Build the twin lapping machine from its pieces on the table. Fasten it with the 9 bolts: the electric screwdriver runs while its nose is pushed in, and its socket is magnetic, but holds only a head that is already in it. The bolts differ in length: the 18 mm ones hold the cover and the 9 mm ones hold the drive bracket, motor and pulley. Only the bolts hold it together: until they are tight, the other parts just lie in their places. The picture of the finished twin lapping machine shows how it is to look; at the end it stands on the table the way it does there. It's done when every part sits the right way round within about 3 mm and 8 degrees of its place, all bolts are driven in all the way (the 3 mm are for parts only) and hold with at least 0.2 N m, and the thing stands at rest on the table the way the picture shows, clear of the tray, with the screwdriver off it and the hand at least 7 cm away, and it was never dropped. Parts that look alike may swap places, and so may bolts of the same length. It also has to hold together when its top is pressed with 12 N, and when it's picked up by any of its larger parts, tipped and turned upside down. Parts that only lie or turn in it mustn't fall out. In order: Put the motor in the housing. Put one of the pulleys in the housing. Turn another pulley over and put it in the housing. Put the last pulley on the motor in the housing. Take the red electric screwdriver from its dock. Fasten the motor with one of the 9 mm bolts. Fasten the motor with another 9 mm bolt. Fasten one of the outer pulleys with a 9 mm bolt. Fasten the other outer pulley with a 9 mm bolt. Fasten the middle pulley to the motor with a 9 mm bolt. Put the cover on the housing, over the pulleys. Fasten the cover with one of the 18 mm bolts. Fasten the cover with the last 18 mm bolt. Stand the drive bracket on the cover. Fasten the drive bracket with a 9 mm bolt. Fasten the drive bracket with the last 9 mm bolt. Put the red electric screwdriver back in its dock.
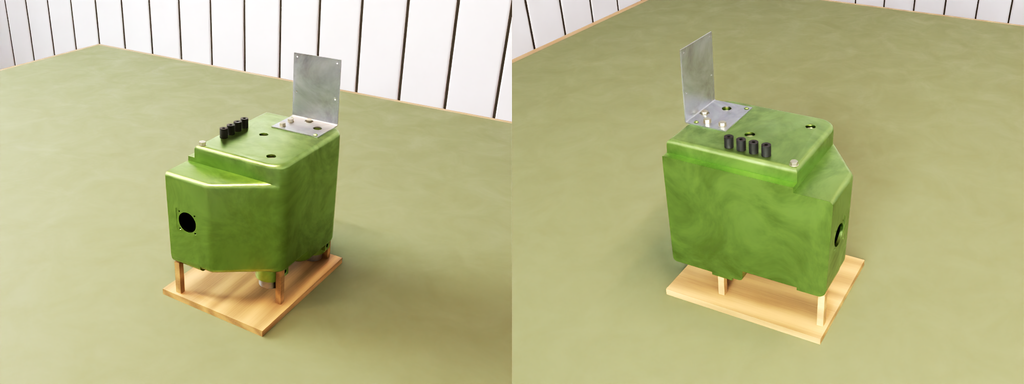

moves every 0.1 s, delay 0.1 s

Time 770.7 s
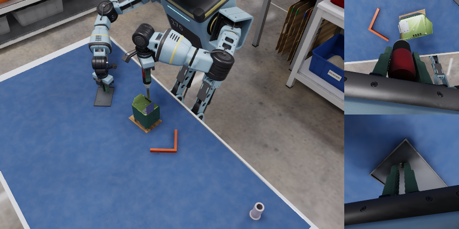C551 R407831559500600500585500447011e413746630 L474738493500600499468501595037e547703475

hold
hold
hold
hold
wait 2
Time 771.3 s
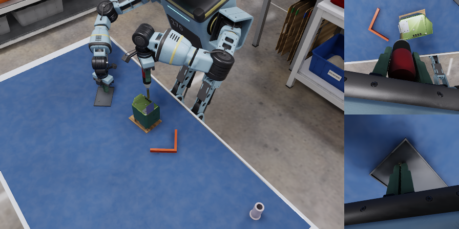C551 R407831559500600500585500447001e413746630 L474738493500600499468501595037e547703475

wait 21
R500498500 L498499502500499500500
R501494500 L495500506500497500500
R502490499500502499500 L489502513500495500500
R503486498500504497500 L483503520500492500500
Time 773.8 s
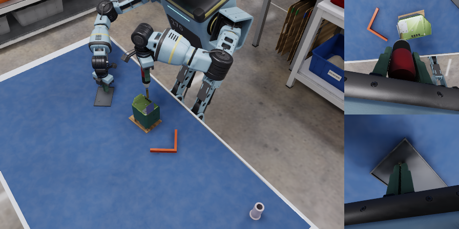C551 R407829559500600499585500447001e413746630 L473739495500600499465501594037e546703475

R505484496500506494500 L477504526500489500500
R508485495501509490500 L472505531500486500500
R511488494501512488500 L470506533500485500500
R513489493501513487500 L469505534500486500500
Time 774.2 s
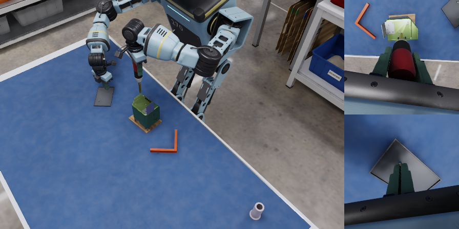C551 R410823557511599500578491438001e412744630 L462741506501600499449501586037e535702479

R513490492501513487500 L470505534500486501500
R512490492501513487500 L471505534500485501500
R512491492501513487500 L473505532500486500500
R512491493501513487500 L475504529500488500500
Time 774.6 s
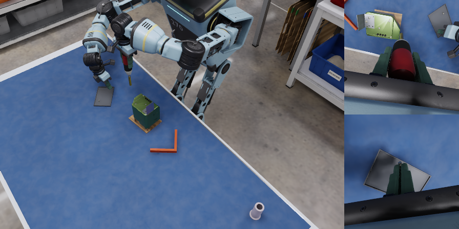C551 R415819554529596498561479424001e413745628 L449744520500600500432500573037e520702488

R512491492500514487500 L481504523500490500500
R512490491500514487500 L487503516500493501500
R512490491501513487500 L493501509500496501500
R512489491501513487500
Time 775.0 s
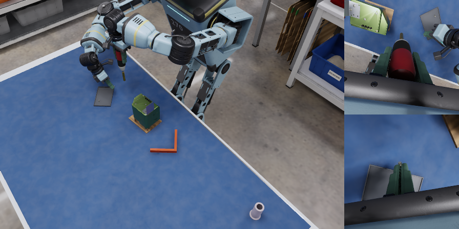C551 R420815550546588491539470413001e414747628 L442746529500600500423500563037e511702496

R511489490501513487500
R511489491501513486500
R512490490500513486500
R511490490500513487500
